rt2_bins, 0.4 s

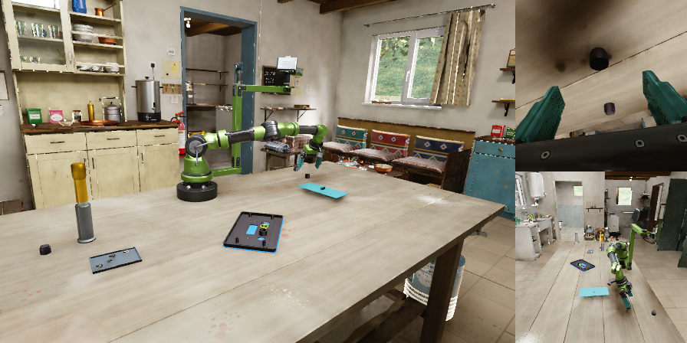R 58 616 66, -39 14 -91, -34 -94 0, 94. Camera 1120 -569 438, -76 60 -25, 61 79 3

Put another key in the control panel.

0 129 127 123 128 128 128 1
